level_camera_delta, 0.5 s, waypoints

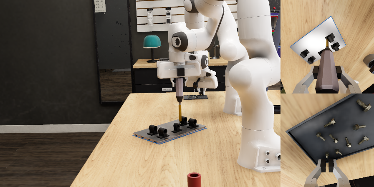R 356 577 2533, 0 100 -1, -86 0 51, 5. L 163 386 1902, 0 100 0, 99 0 12, 33. Camera 600, -1 22 98, 100 5 0

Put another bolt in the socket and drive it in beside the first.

R499502495500500500502 L500501500500500500490
